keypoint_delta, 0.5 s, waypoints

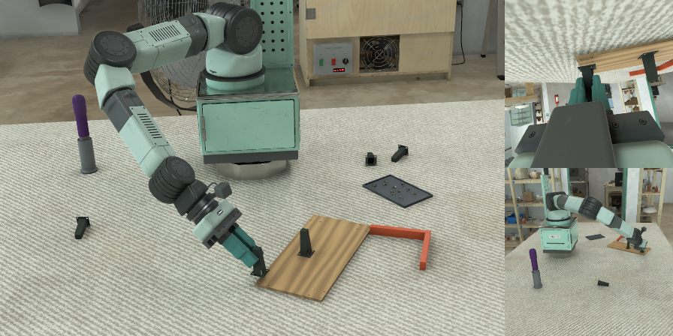R -34 781 1255, 70 63 -33, 43 -1 90, 15. Camera 840, -2 42 91, 100 4 0

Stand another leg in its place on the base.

R507511497507499512495500486
